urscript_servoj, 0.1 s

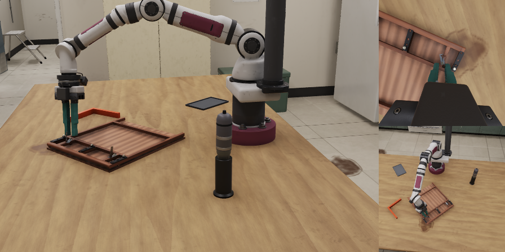R joints 8 63 57 -5 70 -95, 543 -27 804, 4 20 -98, 87 -49 -6, 14. Camera 360 1285 1254, -13 -94 -33, -99 14 -2
servoj([0.1441, 1.1057, 0.9941, -0.0913, 1.2280, -1.6569])
rq_move(211)

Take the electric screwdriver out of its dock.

servoj([0.1436, 1.1087, 0.9877, -0.0949, 1.2346, -1.5457])
